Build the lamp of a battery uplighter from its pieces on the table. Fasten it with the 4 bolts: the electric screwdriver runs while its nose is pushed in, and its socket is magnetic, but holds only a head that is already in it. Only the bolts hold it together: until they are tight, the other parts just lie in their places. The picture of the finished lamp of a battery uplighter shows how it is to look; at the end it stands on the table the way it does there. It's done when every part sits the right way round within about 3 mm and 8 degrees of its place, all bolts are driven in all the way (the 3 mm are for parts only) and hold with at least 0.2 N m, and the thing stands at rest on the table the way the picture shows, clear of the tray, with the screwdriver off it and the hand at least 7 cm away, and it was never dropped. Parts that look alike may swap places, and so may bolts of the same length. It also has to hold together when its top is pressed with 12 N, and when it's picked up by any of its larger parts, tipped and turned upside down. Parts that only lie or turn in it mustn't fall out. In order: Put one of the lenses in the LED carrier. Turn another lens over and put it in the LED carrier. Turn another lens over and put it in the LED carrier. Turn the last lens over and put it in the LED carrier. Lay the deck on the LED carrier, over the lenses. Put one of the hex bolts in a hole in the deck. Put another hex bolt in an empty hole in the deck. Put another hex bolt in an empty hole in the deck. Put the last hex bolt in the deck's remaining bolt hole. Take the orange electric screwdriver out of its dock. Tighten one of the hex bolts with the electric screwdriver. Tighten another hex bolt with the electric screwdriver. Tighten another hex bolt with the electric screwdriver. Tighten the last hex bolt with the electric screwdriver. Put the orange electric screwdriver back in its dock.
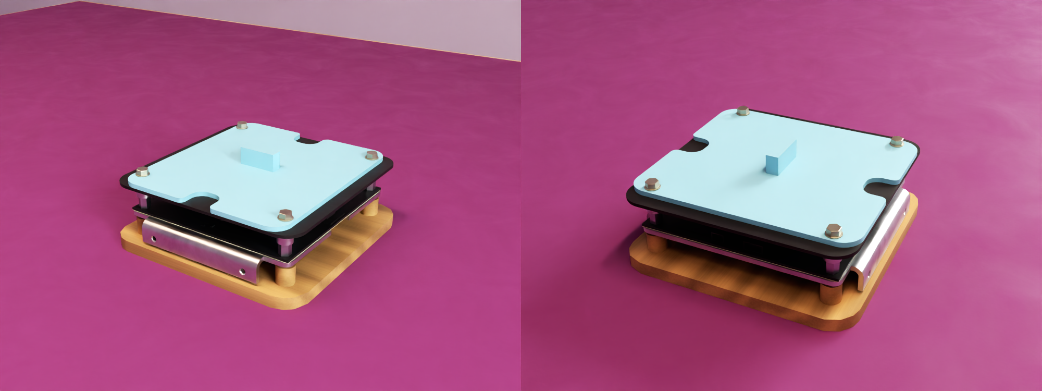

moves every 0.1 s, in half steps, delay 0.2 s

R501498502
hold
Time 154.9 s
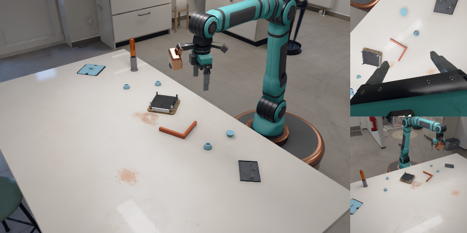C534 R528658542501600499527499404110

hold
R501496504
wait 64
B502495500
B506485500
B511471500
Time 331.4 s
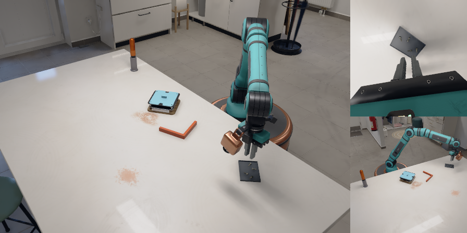C534 R574709491501600500567499426015

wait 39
R501498502500496500500
R501500502500490500500
R501504502502480499500
R503506500502470499500
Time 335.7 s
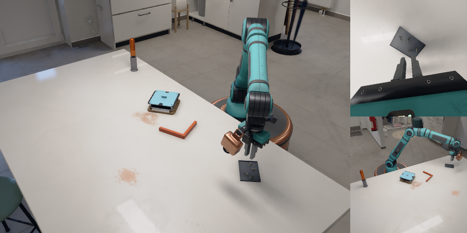C534 R574709491501600500568499427015

R503508500502462499500
R502510499502456499500
R500512500502454499500
R500512500502454499500
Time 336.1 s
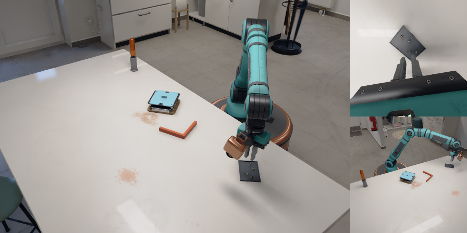C534 R574711491502600501582500443015

R502512499502454499500
R502512499502454499500
R500512497502454499500
R500512497503454500500
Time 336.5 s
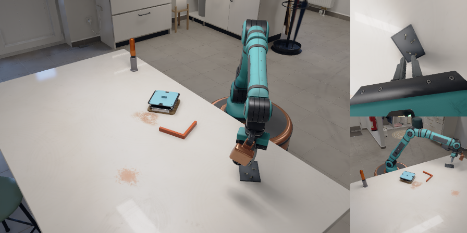C534 R574714490502600503595499470015

R502510499503454500500
R502512499503454500500
R503512500503454500500
R503512500503454500500
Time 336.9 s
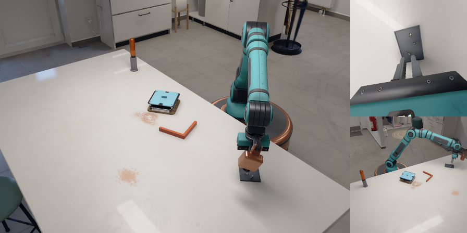C534 R574717489501600505600499498015

R502512499503454500500
R502512499503454500500
R500512497503454500500
R503512497501454502500
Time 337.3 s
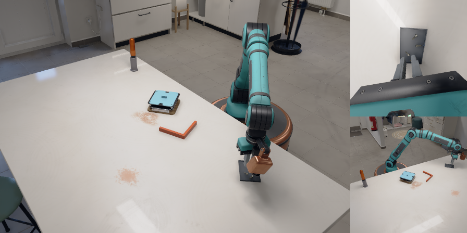C534 R574719489499600507596499527015

R503514497501456502500
R504516499501460502500
R503520500501468502500
R502522499500476500500
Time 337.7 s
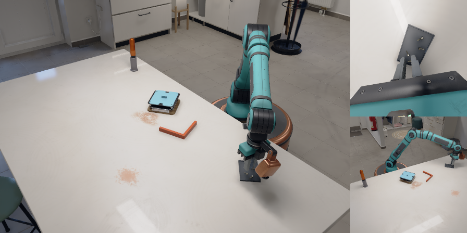C534 R574722488496600508585499553015

R500518500
R500512500500494500500
R501506502
hold
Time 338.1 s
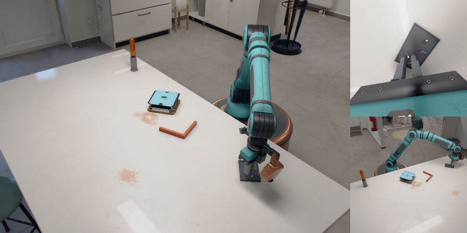C534 R574726487495600508579499561015

hold
R500496503
hold
hold
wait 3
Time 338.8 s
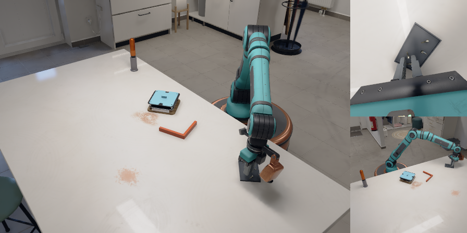C534 R574727487495600508579499562015

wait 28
R501500502500498500500
R501504502500496500500
R501508502500492500500
R501510502500492500500
R501508502500494500500
R501508502500496500500
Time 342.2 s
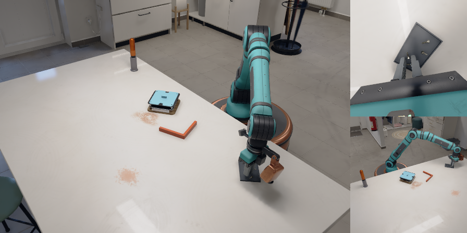C534 R574729487495600508576499565015

R501506502
R501504502
R501502502
R501502502
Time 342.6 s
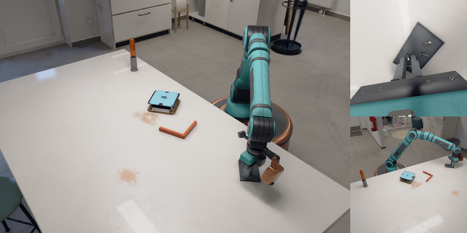C534 R574730487495600508575499566015

R501504502
hold
R501496502
hold
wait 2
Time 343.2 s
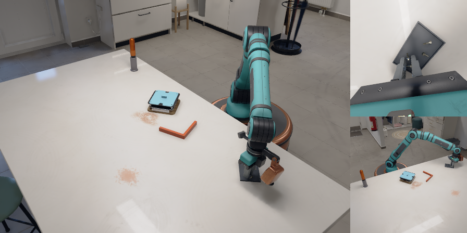C534 R574730487495600508575499566015

hold
R500496503500500500485
hold
R501498502
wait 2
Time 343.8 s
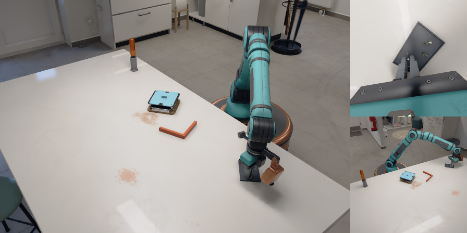C534 R574730487495600508575499566008

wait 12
R500494503
R500490503
R498478504
R497466505
R490452516496500498500
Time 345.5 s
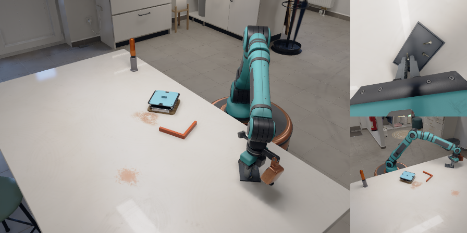C534 R573729487495600508575499566008

R480446533493500495500
R465444554488500489500
R450448574485502486500
R438454590481502484500
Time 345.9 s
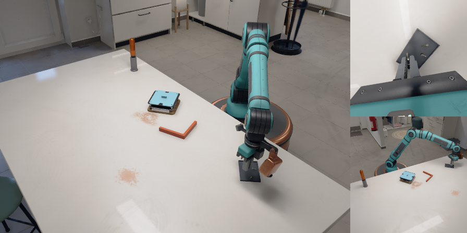C534 R570721492498600504575499566008

R433458603481502484500
R432464608481500484500
R433470610481500484500
R435474608480500483500
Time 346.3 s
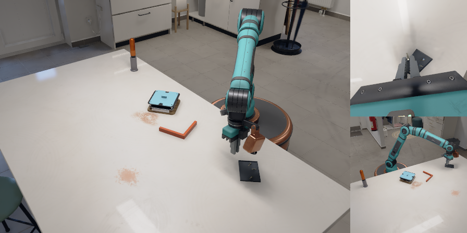C534 R558714509508599493576499565008

R435476606480500483500
R434476601480502483500
R434474598480502483500
R434476601480502483500
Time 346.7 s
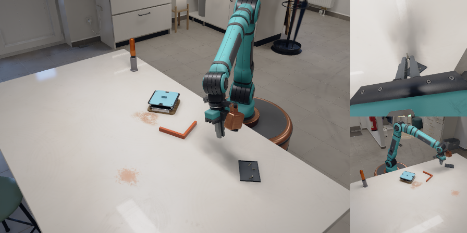C534 R545710530520596478576499565008

R435476603481500484500
R432480605481500484500
R431480604481500484500
R428482606480500483500
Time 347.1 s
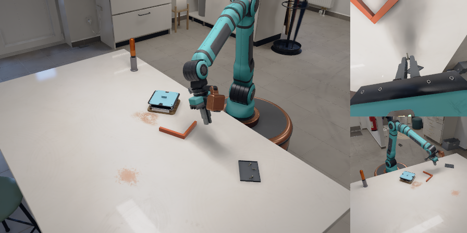C534 R535706546528591468576500565008

R432480608480500483500
R431482610482502482500
R431482610483502483500
R429486608483500483500
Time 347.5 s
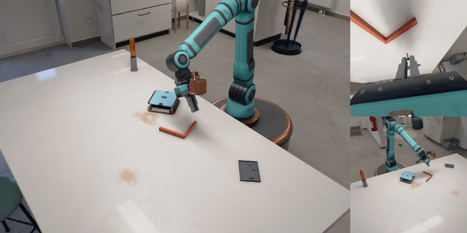C534 R522704565537582456576500565008

R431488607481500484500
R431488607480500483500
R431488607480500483500
R431488607480500483500
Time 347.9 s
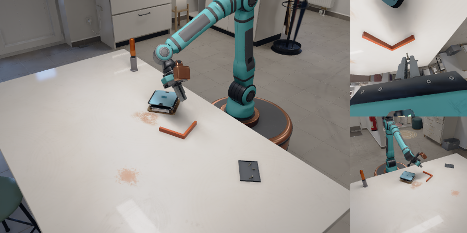C534 R509702584545572447577500564008

R432490605480500483500
R431490607482500482500
R428492606482500482500
R426496608483500483500
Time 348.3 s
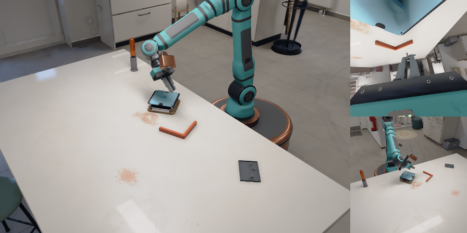C534 R495700606552557437577500564008

R428500604481500484500
R437510596481500484500
R447518582484500485500
R463526561490500488500
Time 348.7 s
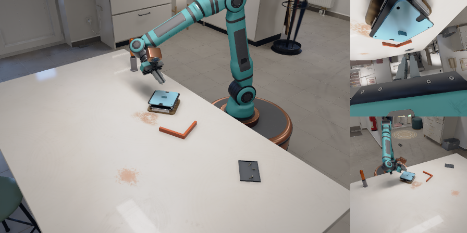C534 R483701624557543430577501563008

R476532539493498492500
R492530518
R498524507
R502514499
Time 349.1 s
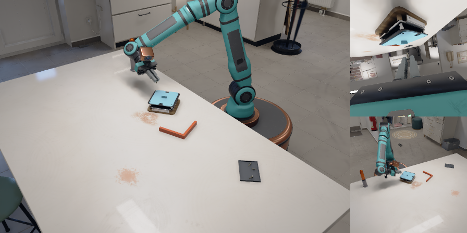C534 R478706631559538429577500564008

hold
hold
R503498500
hold
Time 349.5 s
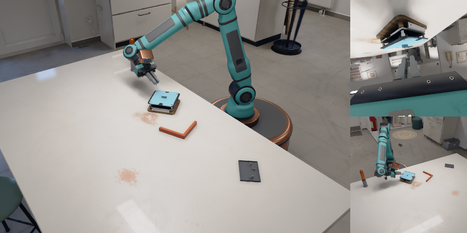C534 R478708630559538429577500564008

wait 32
R503502500499500498500
R503506500497500497500
R503516497495500497500
R503526497492500494500
R503528497492500494500
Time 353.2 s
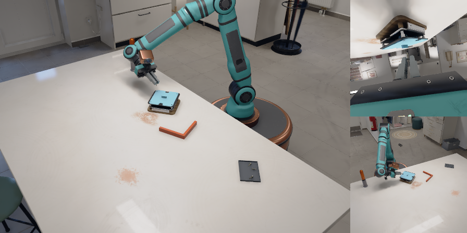C534 R478708630560537428577499564008

R504526499
R504516499
R504510499
hold
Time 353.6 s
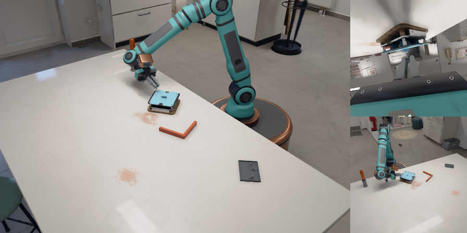C534 R479714630561532427577500564008

hold
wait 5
R501502502
R501504502
R501506502
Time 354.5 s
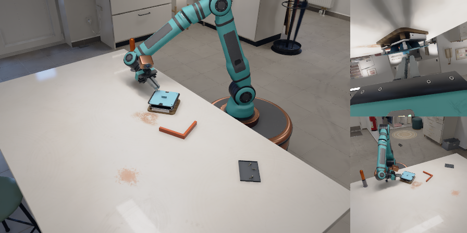C534 R479715630561532427577500564008

R502504499
R502504499
R502506499
R502498499
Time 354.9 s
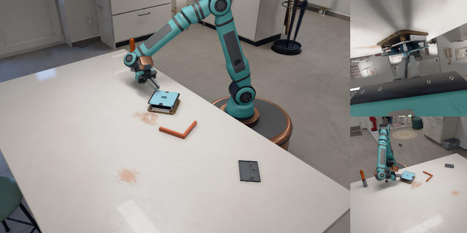C534 R479716630561532427577500564008

hold
hold
hold
hold
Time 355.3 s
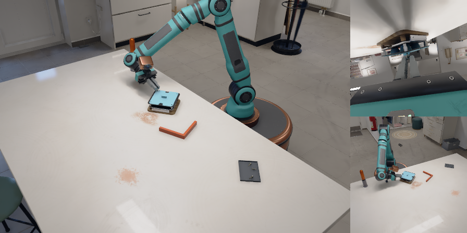C534 R479716630561532427577500564008

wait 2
R501496502
hold
R501494502
R503496500
R503498500
R503504500
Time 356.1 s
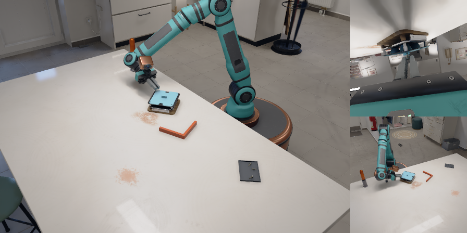C534 R479715630561532427577500564008

R501506502
R501506502
R503498500
hold
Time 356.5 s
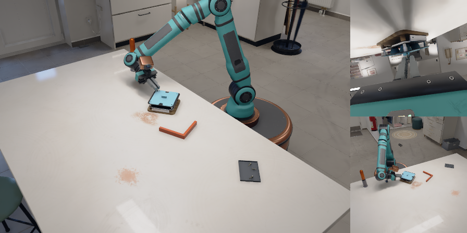C534 R479716630561531427577500564008

hold
hold
hold
hold
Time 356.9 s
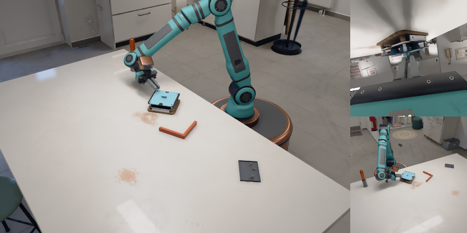C534 R479716630561532427577500564008

hold
R500496500
R500494500
hold
R500498500
R500502500
R500506500
R500506500
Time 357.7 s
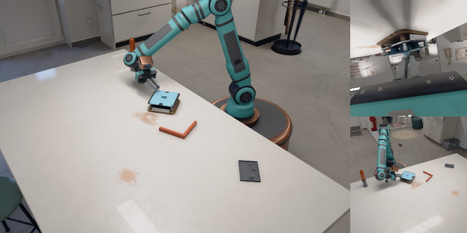C534 R479715630561532427577500564008

R502506499
R503504500
R503504500
hold
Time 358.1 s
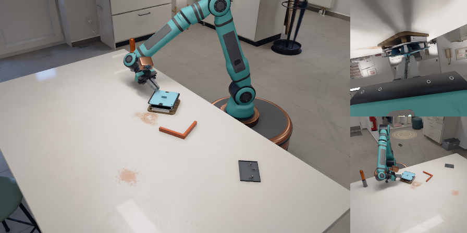C534 R479717630561532427577500564008

hold
hold
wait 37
R501498502500500500515
R501498502500500500508
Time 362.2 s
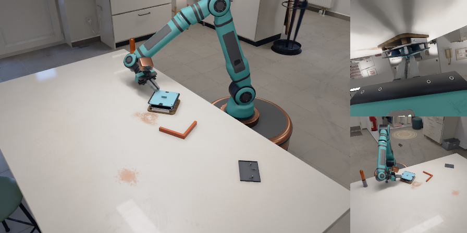C534 R479717630561532427577500564008

hold
hold
R502496499
R502492499
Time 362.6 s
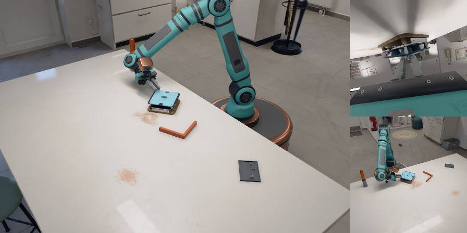C534 R479718630561532427577500564016

R502482499
R502470499
R506458492501498502500
R517450477504494505500
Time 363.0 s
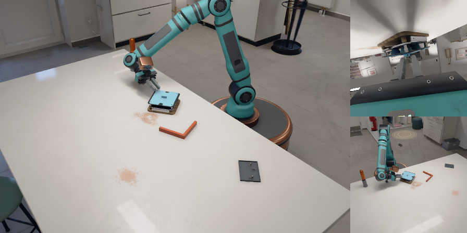C534 R479714630561532427577499564016

R533452459508488509503
R549462437512480511500
R560476417515476514495
R568486405517472517500
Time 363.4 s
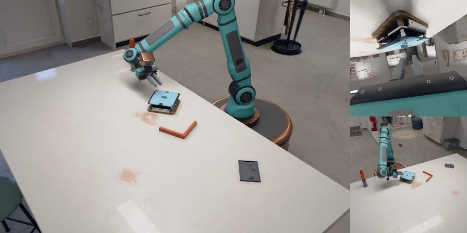C534 R483707623564538433573500569019

R573492398517472520500
R575498397515470521500
R575502397513470521500
R575502397513470521500
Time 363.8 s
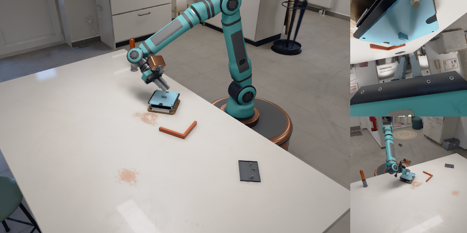C534 R495706605569551449559499580014

R575502397511470522500
R576504398512470524500
R574504399510472523500
R576504401510472523500
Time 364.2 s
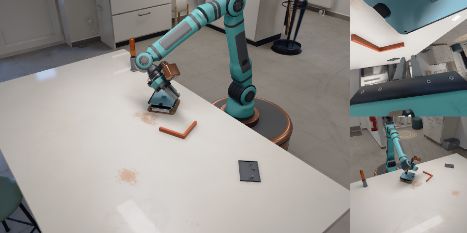C534 R510707584569566470541499591014

R573506401507472523500
R572508399505470525500
R567510397505470525500
R570508398504470526500
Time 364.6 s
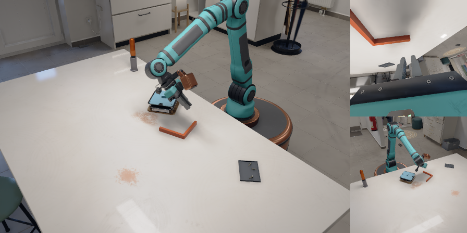C534 R523709565562577486524499597014

R570508398504472526500
R570508398501472526500
R569510396501472526500
R570510398498470525500
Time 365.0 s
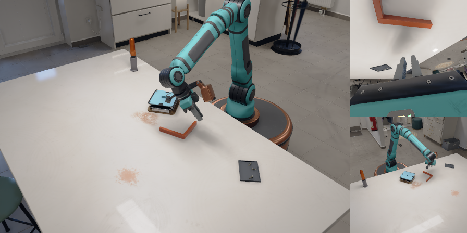C534 R534710549552585497508499600014

R570512398498470525500
R573512398497470524500
R575514397495472525500
R576514395495472525500
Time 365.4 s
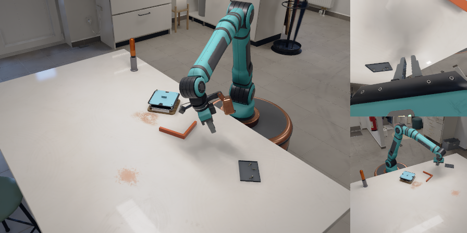C534 R546713529537593505489498599014

R576512398492472525500
R574514399492470525500
R573514403491470523500
R573518403491470523500
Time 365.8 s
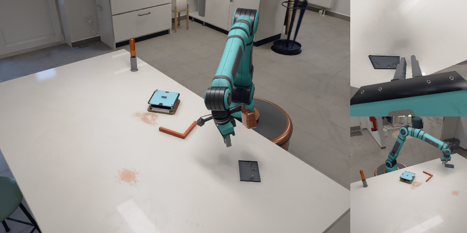C534 R559716510521597508472498596014

R571522405490472522500
R567526409488474520500
R557530422489478518500
R543532439490482513500
